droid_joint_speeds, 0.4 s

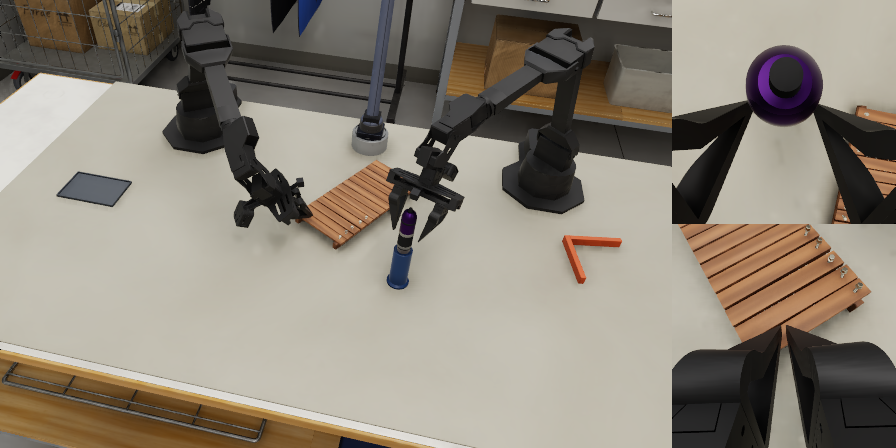R joints 36 31 92 46 63 -108, 364 -87 41, -32 56 -77, 86 50 0, 4. L joints 42 17 87 -10 52 23, 464 147 141, 39 -17 -90, -39 -92 0, 56. Camera 1261 138 887, -72 -12 -69, -21 98 4

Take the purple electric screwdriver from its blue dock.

[0.00, 0.02, 0.01, 0.01, -0.03, -0.02, 0.94, -0.03, 0.11, -0.16, 0.02, 0.03, -0.04, 0.47]
